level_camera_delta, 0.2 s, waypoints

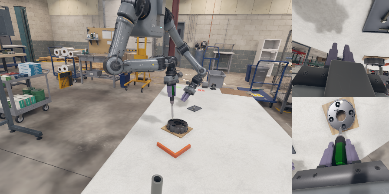R 182 334 984, 11 99 -13, -76 0 -65, 28. L 342 483 1293, -54 79 -28, 46 0 -89, 18. Base. Camera 549, 1 34 94, 100 -4 0

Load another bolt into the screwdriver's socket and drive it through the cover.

R505500493505500504472 L500500500 B500500500
